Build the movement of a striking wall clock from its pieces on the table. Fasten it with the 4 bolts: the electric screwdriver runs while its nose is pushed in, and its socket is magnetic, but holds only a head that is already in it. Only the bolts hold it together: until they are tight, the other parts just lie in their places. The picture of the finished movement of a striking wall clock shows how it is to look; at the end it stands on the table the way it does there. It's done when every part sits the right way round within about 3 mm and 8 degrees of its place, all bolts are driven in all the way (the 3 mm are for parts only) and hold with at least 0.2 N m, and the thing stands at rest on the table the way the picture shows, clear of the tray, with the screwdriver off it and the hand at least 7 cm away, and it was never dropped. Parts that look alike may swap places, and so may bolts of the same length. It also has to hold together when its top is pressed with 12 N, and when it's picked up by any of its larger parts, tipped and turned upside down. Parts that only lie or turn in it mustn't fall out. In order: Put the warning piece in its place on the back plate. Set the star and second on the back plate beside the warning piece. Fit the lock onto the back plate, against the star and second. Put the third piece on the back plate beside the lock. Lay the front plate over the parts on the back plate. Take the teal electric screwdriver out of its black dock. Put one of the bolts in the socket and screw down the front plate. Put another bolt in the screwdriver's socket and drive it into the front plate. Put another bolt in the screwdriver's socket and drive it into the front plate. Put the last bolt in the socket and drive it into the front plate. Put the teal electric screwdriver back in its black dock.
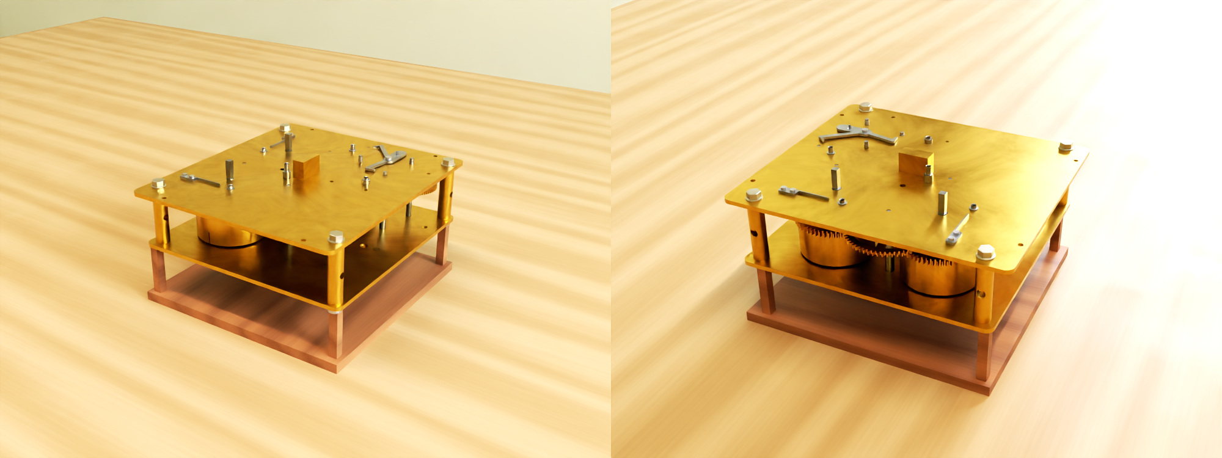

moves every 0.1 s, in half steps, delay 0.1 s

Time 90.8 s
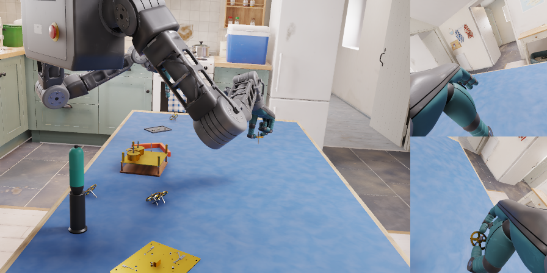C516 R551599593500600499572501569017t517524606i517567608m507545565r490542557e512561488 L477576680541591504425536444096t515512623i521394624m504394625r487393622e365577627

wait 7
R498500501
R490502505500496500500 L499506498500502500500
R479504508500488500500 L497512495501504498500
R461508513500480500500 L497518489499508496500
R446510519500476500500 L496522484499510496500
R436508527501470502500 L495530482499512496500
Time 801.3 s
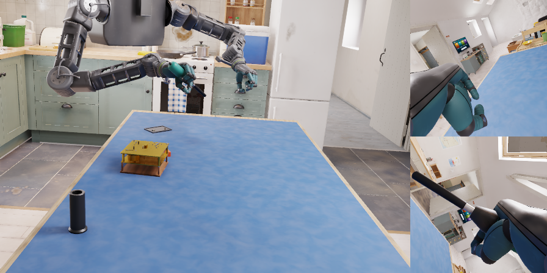C516 R493565619534558426579440489000t513533623i519538620m506542577r490538574e366572653 L548576683506591459441536572004t517467607i518439608m507456575r490460566e537526809

B521476570
R500498500502498499500 B522474573
B522471577
R500498500 B521467580
B521464582
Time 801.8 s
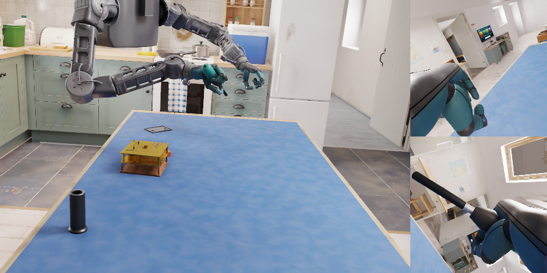C516 R522565627553558438579439510000t513533623i519538620m506542577r490538574e391572627 L559576703516591462424536554004t517467607i518439608m507456575r490460566e516526822

B520461584
L502500499 B517459586
B515457588
B513455588
B510454588
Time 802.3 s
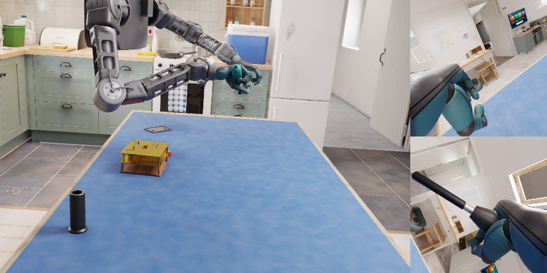C516 R547565642569558457572439534000t513533623i519538620m506542577r490538574e422572602 L558576726527591469411536528004t517467607i518439608m507456575r490460566e482526826

B507454588
B504454588
B500454587
B497456585
B496458583
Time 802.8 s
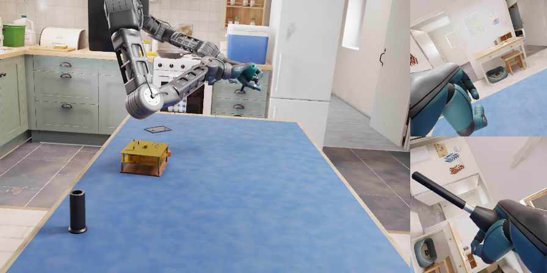C516 R559565663579558482557439555000t513533623i519538620m506542577r490538574e454572586 L542576746536591479407536498004t517467607i518439608m507456575r490460566e439526817

B494460581
B491463578
B489467575
B489470571
B488472567
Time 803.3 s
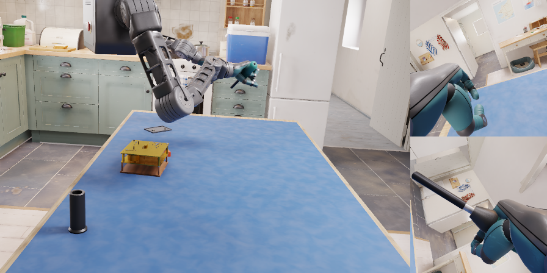C516 R556565685581558505539439569000t513533623i519538620m506542577r490538574e479572581 L517576760540591490411536472004t517467607i518439608m507456575r490460566e398526798

R500498500500500500500 B488475563
B488479559
Ri505478484 B489482554
B490484549
B490487543
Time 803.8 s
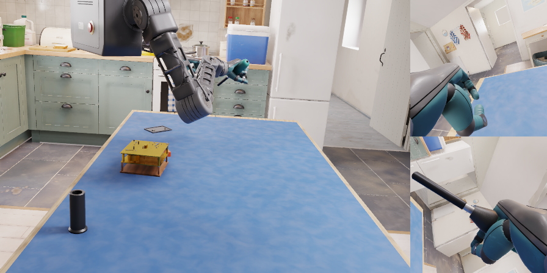C516 R546565703578558522523439576000t513533623i519538620m506542577r490538574e495572584 L492576767542591499420536453004t517467607i518439608m507456575r490460566e367526777

B491490537
B493491532
B494493526
B495495520
B497497513
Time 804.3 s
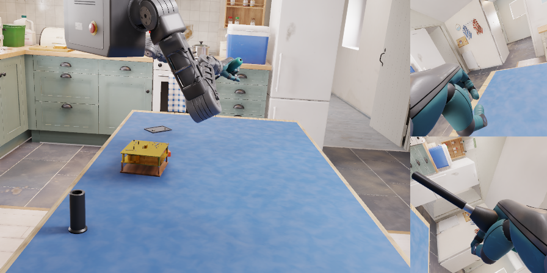C516 R538565712575558532513439578000t513533623i519538620m506542577r490538574e503572589 L476576769541591504426536443004t517467607i518439608m507456575r490460566e348526761

B499499507
hold
R500498500
hold
R501498498498500501500
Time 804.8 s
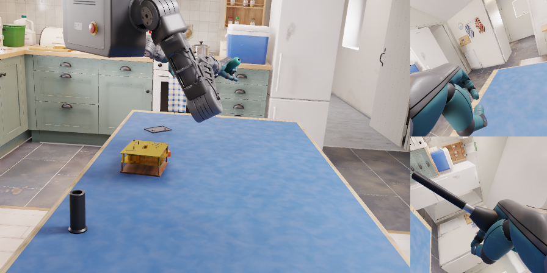C516 R537565714575558533512439578000t513533623i519538620m506542577r490538574e503572590 L474576770541591505427536442004t517467607i518439608m507456575r490460566e347526760

R500498500
hold
hold
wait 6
L502500501499500504500
L503502503497500510500
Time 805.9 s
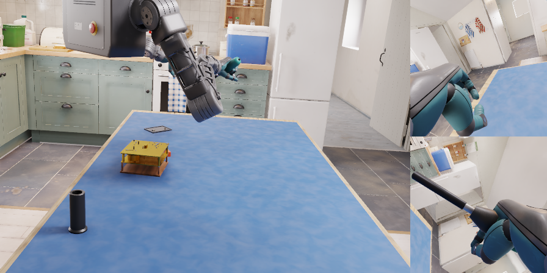C516 R537565714574558533512440579000t513533623i519538620m506542577r490538574e504572590 L474576770541591505427536442004t517467607i518439608m507456575r490460566e347526760

L507504506495498515500
L508510509492498521500
L508514507488500526500
L507518506486500531500
L505524506484502533500
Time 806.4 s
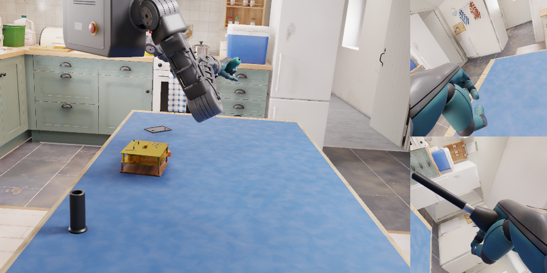C516 R537565714574558533512440579000t513533623i519538620m506542577r490538574e504572590 L475579771527596499423521440004t517467607i518439608m507456575r490460566e353525762

L505532504483504530500
L501544498481508528500
L496552493481512523500
L491564487481516515500
L482574482481520509500
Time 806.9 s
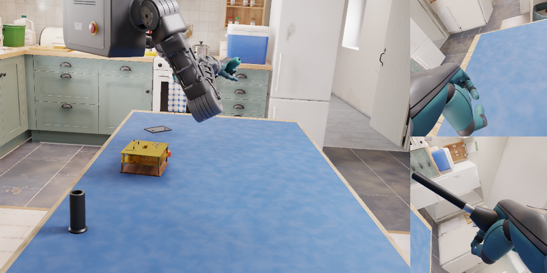C516 R537565714575558533512440579000t513533623i519538620m506542577r490538574e504572590 L475589770500599483418491444004t517467607i518439608m507456575r490460566e363526764

L473582477485524500500e492516493
L469582476488528490500
L464582473492528483500
L463580470496526480500
L461580470501526477500
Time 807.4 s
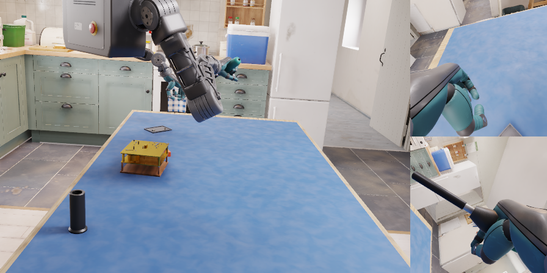C516 R537565714574558533512440579000t513533623i519538620m506542577r490538574e504572590 L468609764497596471407487465004t517467607i518439608m507456575r490460566e361531762

L462578474501524477500
L466576480502520480500
L475570484503516482500
L483558489502512486500
L490546493502508492500
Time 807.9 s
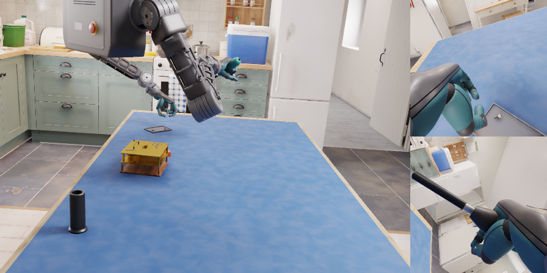C516 R537565714574558533512440579000t513533623i519538620m506542577r490538574e504572590 L459629757509595471401505484004t517467607i518439608m507456575r490460566e355539757

L494530498
L500518500
hold
hold
hold
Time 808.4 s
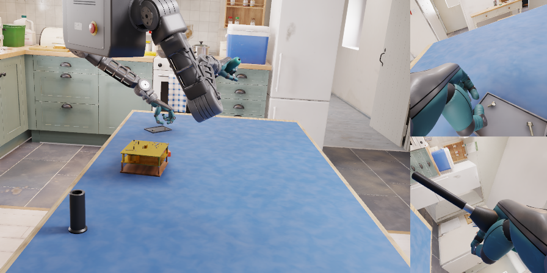C516 R537565714574558533512440579000t513533623i519538620m506542577r490538574e504572590 L458637756512595472401508488004t517467607i518439608m507456575r490460566e355544754

hold
hold
hold
hold
hold
hold
L500500500
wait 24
L501502496
L502504492
L504506487
L506506481500502500500e508500502
